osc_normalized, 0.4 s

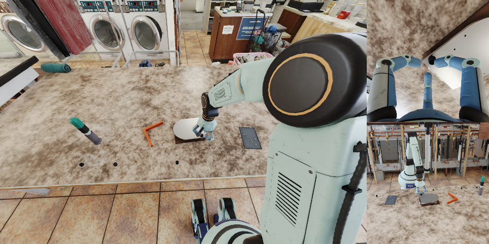R 423 75 56, -1 0 -100, 91 41 -1, 31, tips 0 -23 133, 20 11 132, -21 12 133. Base. Camera 57 207 639, 62 -3 -78, -4 -100 0

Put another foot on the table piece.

[-0.093, -0.466, 0.049, -0.009, -0.004, -0.286, 0.55, 0.000, 0.000, 0.000, 0.000, 0.000, 0.000, 0.000, 0.000, 0.000, 0.000, 0.000, 0.000]
